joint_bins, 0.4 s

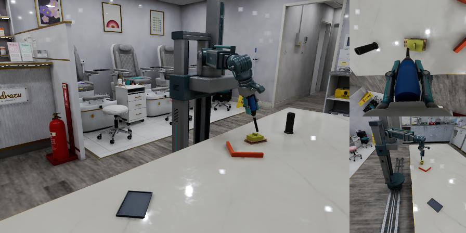R joints 38 88 44 44 21 -95 -19, 508 -256 167, 12 36 -93, -30 -88 -38, 36. Torso joints 671. Base. Camera 1037 -1268 425, -70 66 -27, 69 73 0

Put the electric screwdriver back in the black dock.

93 141 120 120 95 130 165 52 128 128 128 128
